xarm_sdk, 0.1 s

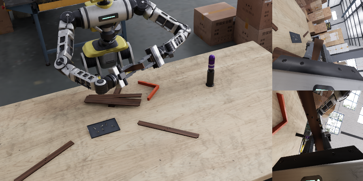R 472 1 197, -42 91 0, -46 -21 86, 28. L 517 43 231, 43 -90 -4, -44 -24 87, 28. Base. Camera 1894 -436 1139, -77 24 -59, 35 93 -7
right.set_servo_cartesian([472.2, 0.5, 196.6, 90.1, 30.4, -155.3])
right.set_gripper_position(215)
left.set_servo_cartesian([516.7, 43.4, 231.0, 92.4, -29.9, 24.4])
left.set_gripper_position(213)
base.move(0.0, 0.0, 0.0)

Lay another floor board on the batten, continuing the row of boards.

right.set_servo_cartesian([472.1, 0.5, 196.7, 90.0, 30.3, -155.3])
right.set_gripper_position(354)
left.set_servo_cartesian([516.7, 43.7, 230.8, 92.4, -29.9, 24.5])
left.set_gripper_position(119)
base.move(0.0, -0.1, 0.0)
